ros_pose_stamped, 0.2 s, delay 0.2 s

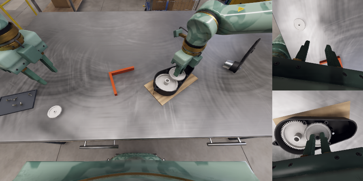R 511 -186 830, 1 1 -100, 61 -80 0, 15. L 431 298 913, -1 -1 -100, 96 -29 0, 44. Base. Head 0 60. Camera 208 0 1193, 50 0 -87, 0 -100 0
right_pose: {position: {x: 0.5111, y: -0.1862, z: 0.8298}, orientation: {x: -0.948, y: -0.319, z: -0.004, w: 0.001}}
right_gripper: {position: 0.0151}
left_pose: {position: {x: 0.4310, y: 0.2977, z: 0.9127}, orientation: {x: 0.803, y: 0.596, z: -0.007, w: 0.003}}
left_gripper: {position: 0.0438}
base: {forward: 0.0000, left: 0.0000, turn_left: 0.000}
head: {pan: 0.000, tilt: 1.046}

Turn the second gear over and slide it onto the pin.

right_pose: {position: {x: 0.5114, y: -0.1849, z: 0.8230}, orientation: {x: -0.949, y: -0.315, z: -0.004, w: 0.000}}
right_gripper: {position: 0.0003}
left_pose: {position: {x: 0.4312, y: 0.2976, z: 0.9126}, orientation: {x: 0.803, y: 0.596, z: -0.007, w: 0.003}}
base: {forward: 0.0000, left: 0.0001, turn_left: 0.000}
head: {pan: -0.003, tilt: 1.044}
